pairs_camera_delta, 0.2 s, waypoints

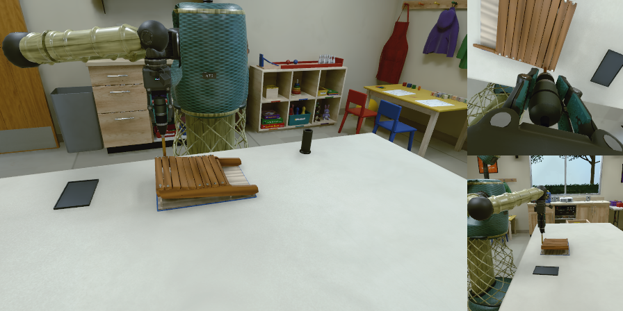R -233 -131 907, -2 90 44, -97 9 -23, 35. Base. Camera 517, 2 -89 -45

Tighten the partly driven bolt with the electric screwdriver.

position x=-1 y=+2 z=+1 rotation rx=+0.0 ry=+0.0 rz=-0.1 grip=-10 | base forward=+0 left=+0 turn_left=+0.0
